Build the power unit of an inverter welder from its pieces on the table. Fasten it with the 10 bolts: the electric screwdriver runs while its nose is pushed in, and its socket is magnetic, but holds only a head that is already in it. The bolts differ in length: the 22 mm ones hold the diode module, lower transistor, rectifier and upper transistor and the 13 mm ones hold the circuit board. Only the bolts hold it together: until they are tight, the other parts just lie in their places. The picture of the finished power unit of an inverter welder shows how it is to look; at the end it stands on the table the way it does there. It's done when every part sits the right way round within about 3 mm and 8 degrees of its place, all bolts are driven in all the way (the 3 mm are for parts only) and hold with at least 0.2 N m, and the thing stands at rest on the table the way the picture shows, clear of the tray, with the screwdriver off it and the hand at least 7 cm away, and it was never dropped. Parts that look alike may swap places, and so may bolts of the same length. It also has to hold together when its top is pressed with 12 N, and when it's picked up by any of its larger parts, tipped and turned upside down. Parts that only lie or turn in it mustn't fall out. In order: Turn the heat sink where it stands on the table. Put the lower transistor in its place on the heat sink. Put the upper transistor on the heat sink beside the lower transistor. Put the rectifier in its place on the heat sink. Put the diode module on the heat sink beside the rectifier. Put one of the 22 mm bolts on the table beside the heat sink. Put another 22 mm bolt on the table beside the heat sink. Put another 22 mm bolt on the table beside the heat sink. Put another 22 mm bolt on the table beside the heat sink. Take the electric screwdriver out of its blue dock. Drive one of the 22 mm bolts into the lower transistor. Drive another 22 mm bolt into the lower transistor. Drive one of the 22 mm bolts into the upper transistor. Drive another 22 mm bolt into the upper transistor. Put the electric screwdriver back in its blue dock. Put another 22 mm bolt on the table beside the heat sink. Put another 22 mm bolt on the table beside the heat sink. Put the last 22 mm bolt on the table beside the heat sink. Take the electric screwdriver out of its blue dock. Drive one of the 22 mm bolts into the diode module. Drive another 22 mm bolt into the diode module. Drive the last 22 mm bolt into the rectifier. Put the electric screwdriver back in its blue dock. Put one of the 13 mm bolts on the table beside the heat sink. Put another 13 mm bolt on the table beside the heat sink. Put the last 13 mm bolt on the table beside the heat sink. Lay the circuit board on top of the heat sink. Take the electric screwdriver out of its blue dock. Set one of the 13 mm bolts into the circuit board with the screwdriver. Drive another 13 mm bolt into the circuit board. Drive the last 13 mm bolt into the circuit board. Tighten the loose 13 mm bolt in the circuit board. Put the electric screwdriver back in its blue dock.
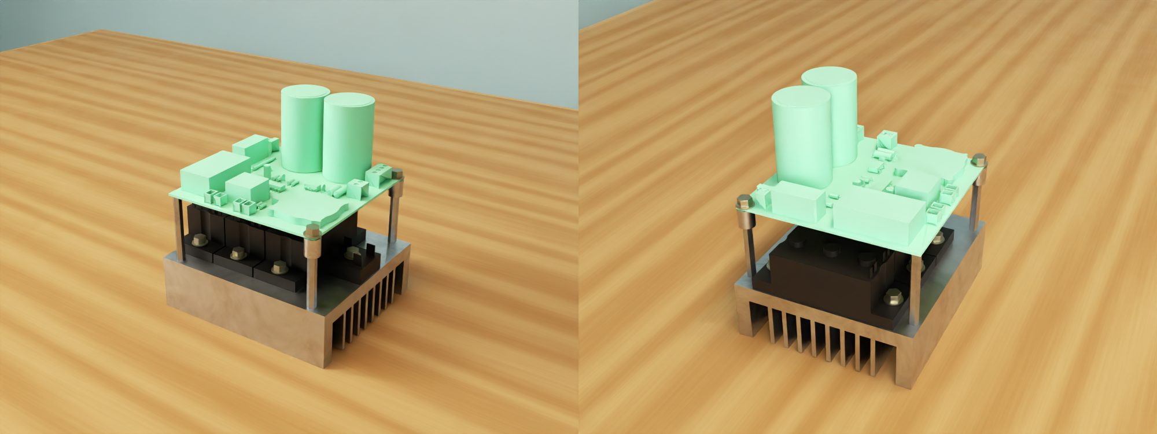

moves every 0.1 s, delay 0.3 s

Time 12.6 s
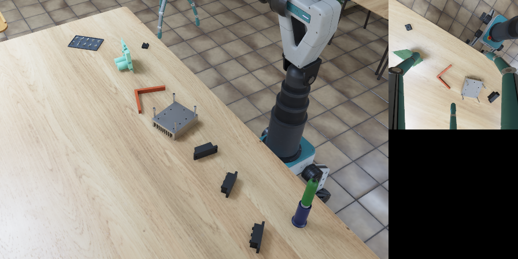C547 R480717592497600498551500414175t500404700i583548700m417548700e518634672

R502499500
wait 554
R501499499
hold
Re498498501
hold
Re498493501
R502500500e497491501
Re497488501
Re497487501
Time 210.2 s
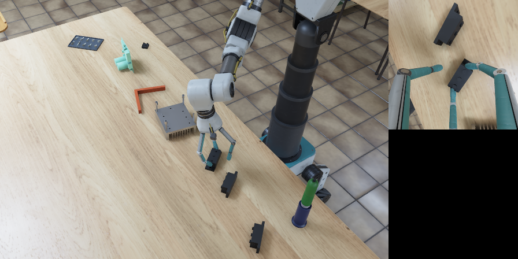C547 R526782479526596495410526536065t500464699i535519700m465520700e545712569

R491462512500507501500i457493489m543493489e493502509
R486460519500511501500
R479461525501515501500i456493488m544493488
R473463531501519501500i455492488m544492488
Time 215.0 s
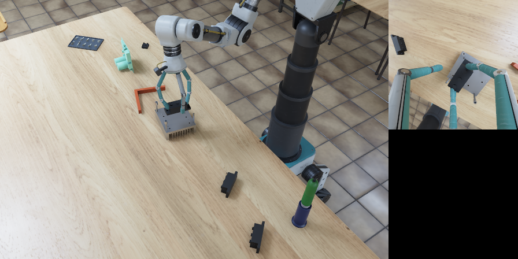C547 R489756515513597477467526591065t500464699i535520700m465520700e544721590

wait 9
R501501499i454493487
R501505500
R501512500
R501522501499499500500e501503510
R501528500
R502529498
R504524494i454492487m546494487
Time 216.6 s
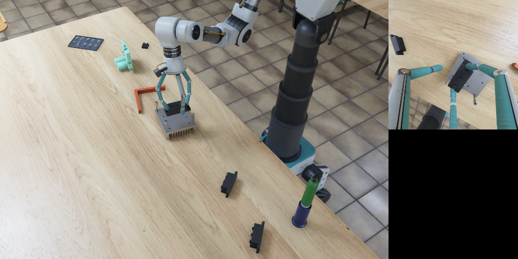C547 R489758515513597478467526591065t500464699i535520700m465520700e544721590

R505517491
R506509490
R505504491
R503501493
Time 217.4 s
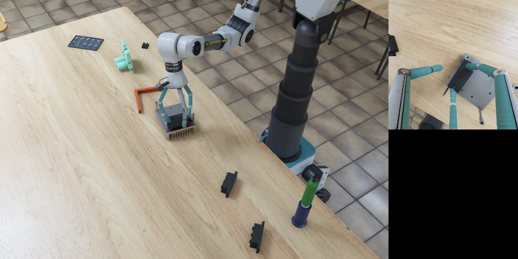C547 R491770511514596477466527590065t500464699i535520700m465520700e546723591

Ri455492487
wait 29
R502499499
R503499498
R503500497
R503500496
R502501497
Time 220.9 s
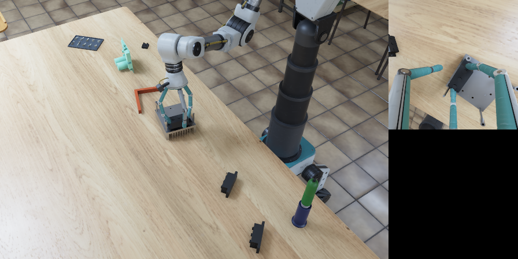C547 R491770511514596477466527590065t500464699i535520700m465520700e546722591

hold
R501501500
R501502500
R502503500
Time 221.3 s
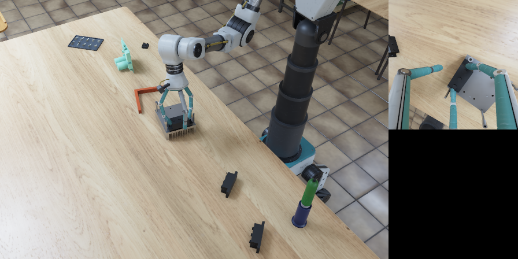C547 R491771510514596477466527590065t500464699i535520700m465520700e547722591

hold
R501501500
hold
hold
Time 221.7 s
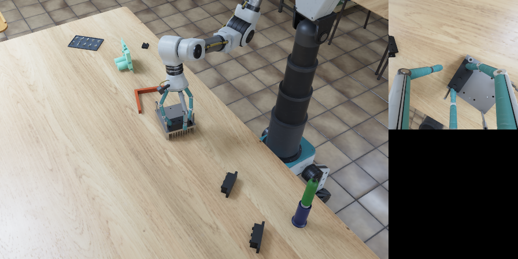C547 R491772510514596477466527590065t500464699i535520700m465520700e547723591

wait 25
Rm547495487
hold
hold
hold
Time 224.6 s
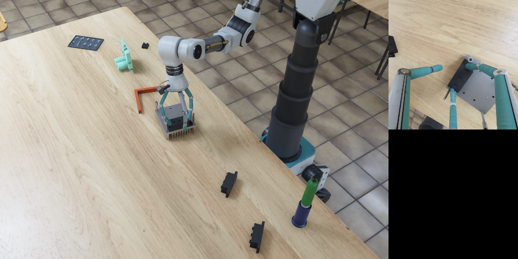C547 R491772510514596477466527590065t500464699i535520700m465520700e547723591

Ri462493490m539495490
R501500499500500500500i473495494m527496494
Ri479496496m521496496
Ri481496497m519497496
Rm519496496
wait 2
R502499500m520496496
hold
Rt500499500i483496497m517496497
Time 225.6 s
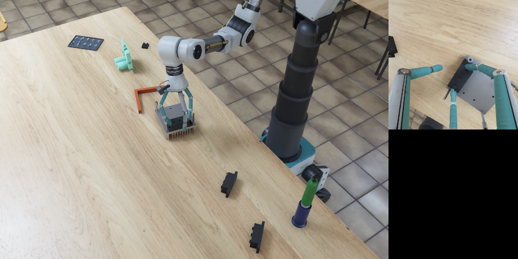C547 R491772510514596477466526590062t500464699i533519700m467519699e547722591

Rt500496500i486498497m515498497
R501500499t500499500i486497497m515497497
R501501499t500496500i490500498m511500498
Rm510500498
Ri491500498m509501498
Ri492500499m509501499
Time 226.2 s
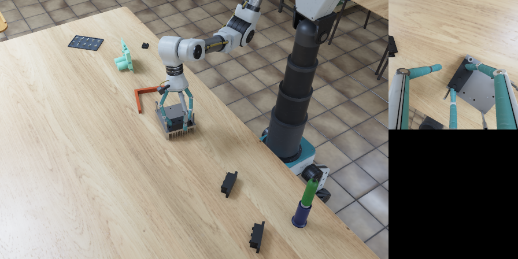C547 R491772510514596477466526590063t500461699i533519699m467519699e547723591

Ri493501499m509501499
hold
R502501499t500498500i496502500m506502500
Rt500501500i495501500m507501500
Rt500497500i499503500m503503500
Ri500503500m502503500
R501501500i501503500m501503500
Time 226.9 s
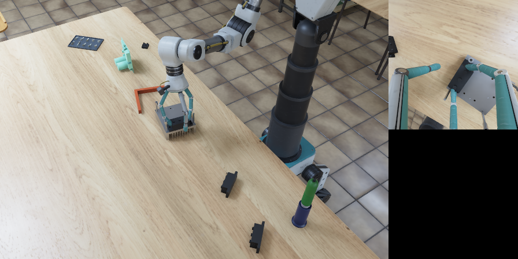C547 R491773510514596477466527590068t500458699i533521699m466521699e547722591

Ri501501500m499501500
Ri502500500m498500500
Rt500501500i502499500
Rt500498500i504500500m495500500
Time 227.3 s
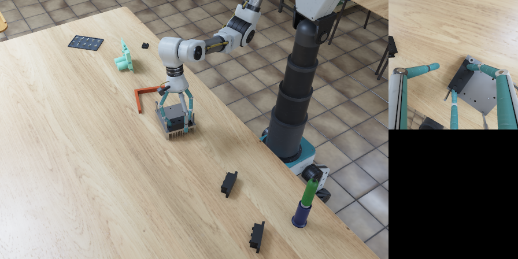C547 R491773509514596477466527590073t500455699i535523699m466523699e547723591

R502499499i504500500
hold
hold
Rt500498500i502501500m498501500
hold
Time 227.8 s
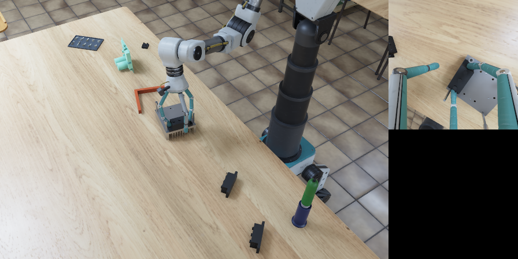C547 R491773510514596477466527590078t500454699i539523699m461523699e547723591

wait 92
R501498500
R501497501
R500494502
R499488504
R498481505
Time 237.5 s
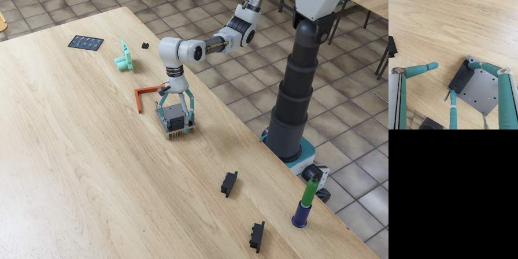C547 R491773509514596477466527590083t500452699i541524699m459524699e547723591

R498474506500498501500e491498502
R499469507500495501500
R500468505500490503500
R502471500499483504500
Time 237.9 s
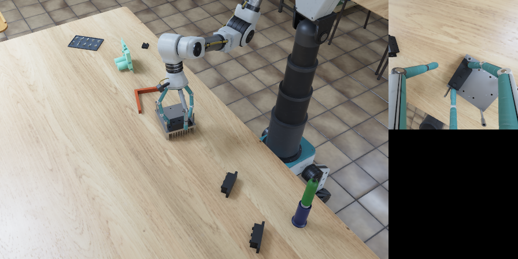C547 R491769511514596477466527590083t500452699i541524699m459524699e547722591

R505479495499476507500
R507487491499469508500
R509494488499464509500
R510497485499461510500t500499500i501501500m499500500
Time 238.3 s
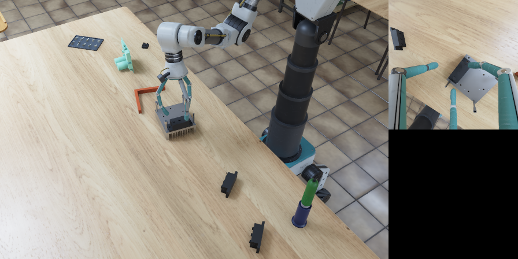C547 R491759512513597478453526585083t500452699i541524699m459524699e543721591

R511499485499460510500e479490507
R512500485499460509500
R511500486499460509500
R511500485499460508500
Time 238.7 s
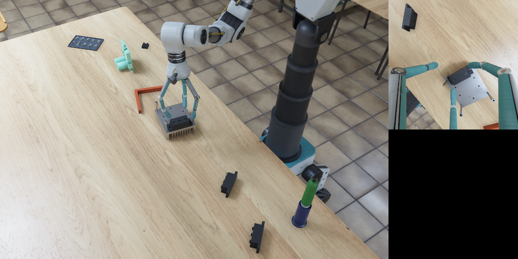C547 R493758509511598482421519558084t500451699i542524699m458524699e538719593

R510500485499459508500
R511500484499459508500m499501500
R511500485499459508500
R511499485500460508500
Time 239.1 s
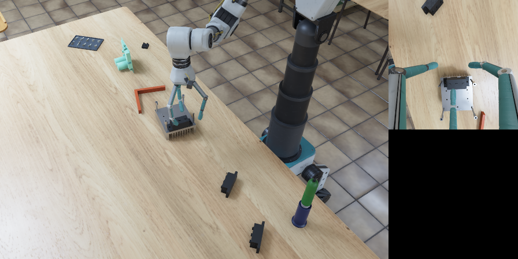C547 R496758505508599486402510516085t500451699i542525699m458524699e531716594

R510499485500460507500
R511499485500459507500
R510500485500459506500
R511500485500459506500t500499500i501500500
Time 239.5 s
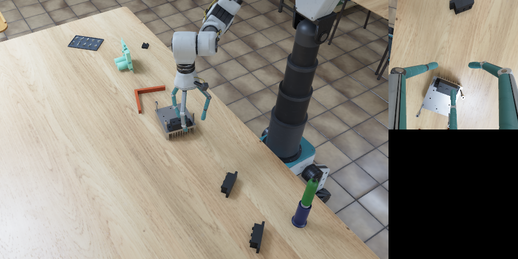C547 R499759500505599489405501469085t500451699i542525699m457525699e526712593

R510500485500459506500e483483492
R511501485500459506500
R511502486501459505500
R511503486501459505500
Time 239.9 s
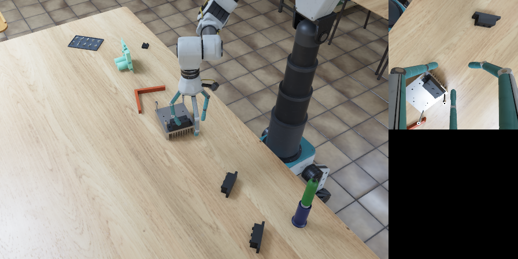C547 R502759496502600491430495428086t500450699i543525699m457525699e521707590

R511504485501458505500
R511506485501458504500
R511507485501458504500
R510507485501459504500
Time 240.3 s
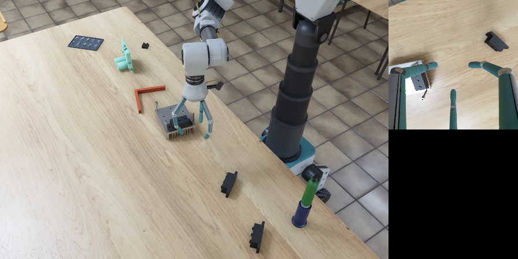C547 R505760491500600493472493404086t500450699i543524699m457525699e516701587

R510508485501459504500
R510508485501459503500
R510508485501459503500
R511508485502459502500
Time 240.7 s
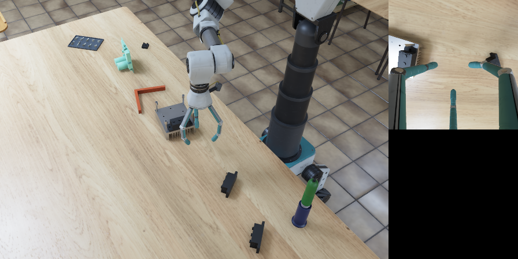C547 R507763486499600494520494402086t500450699i543524699m457525699e514697582

R510508486502460502500
R510508486502462502500
R508507489501467502500
R508505490501473501500
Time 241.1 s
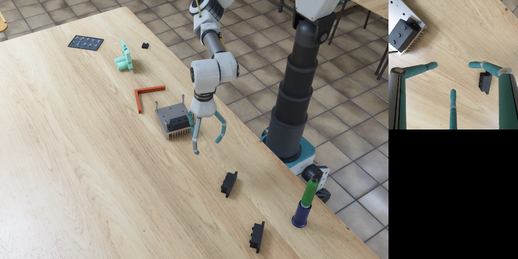C547 R510766481499600495563497422086t500450699i543524699m457525699e513692576

R506503494501480501500
R504502496501487501500
hold
hold
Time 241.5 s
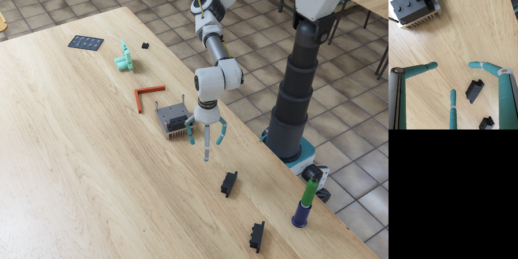C547 R512768477499600497587500451086t500450699i543524699m457525699e514689570

hold
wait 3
B500504500
B500515500
B500531500
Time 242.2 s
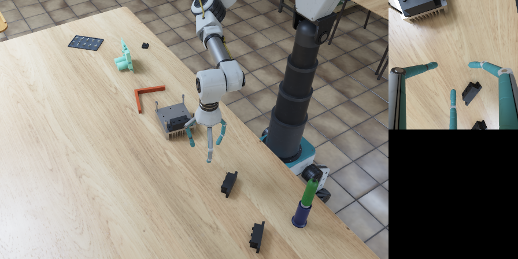C547 R512769477498600497591500458086t500450699i543524699m457525699e515688568

R505500494 B500544500
B500549499
B499544499
B499531500
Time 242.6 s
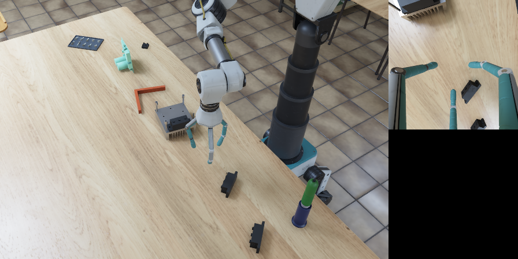C547 R514769474499600496591499458086t500450699i543524699m457525699e519687562

B500511501
hold
R485496522497500498500
R493496514
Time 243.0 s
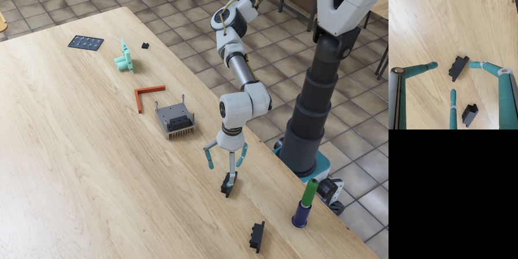C547 R529770450497600499591502458086t500450699i543524699m457525699e530687545

hold
hold
hold
hold
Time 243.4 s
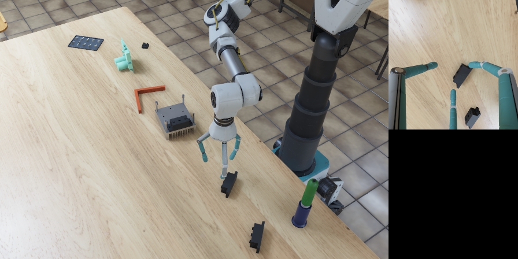C547 R521769462499600495591499458086t500450699i543524699m457525699e525688553

hold
hold
hold
hold
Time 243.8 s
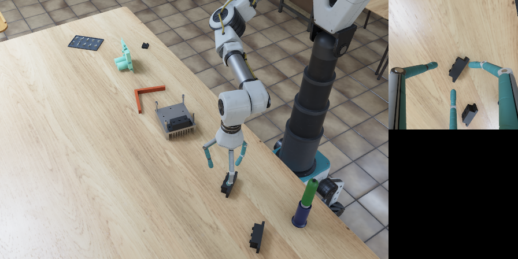C547 R529769451497600498591502459086t500450699i543524699m457525699e532687542

hold
R506499493 B500502500
hold
hold
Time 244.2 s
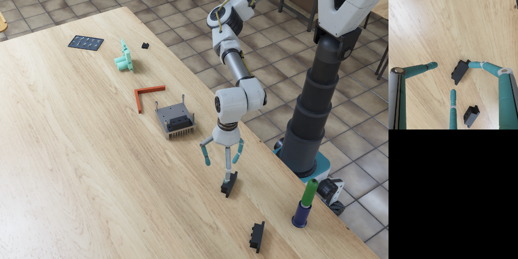C547 R523769459498600496591500458086t500450699i543524699m457525699e525688552

hold
hold
R489498517
hold
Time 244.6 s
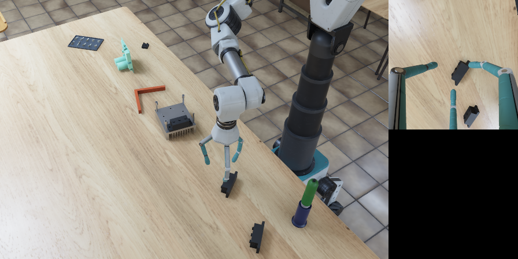C547 R526769455498600497591500459086t500450699i543524699m457525699e530687544

hold
hold
hold
hold
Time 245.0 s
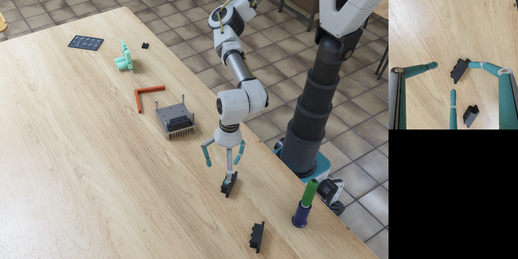C547 R524769457498600497591501458086t500450699i543524699m457525699e526688552

hold
hold
hold
hold
